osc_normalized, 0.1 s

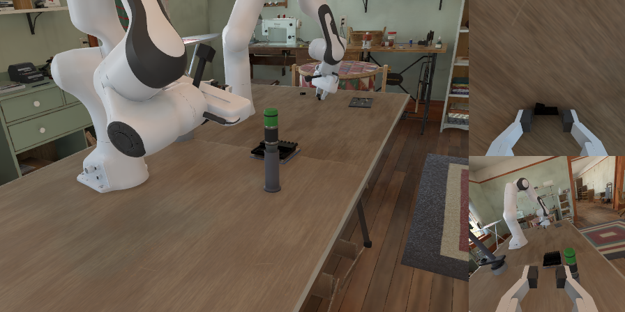R 443 -391 1072, 2 100 8, 97 0 -26, 21. L 328 695 778, -23 -21 -95, -69 73 0, 36. Camera 875 -1063 1251, -47 79 -39, 87 49 -6

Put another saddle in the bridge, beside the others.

[0.000, 0.000, 0.000, 0.000, 0.000, 0.000, 0.46, 0.004, -0.001, -0.002, -0.001, -0.013, 0.000, 0.49]
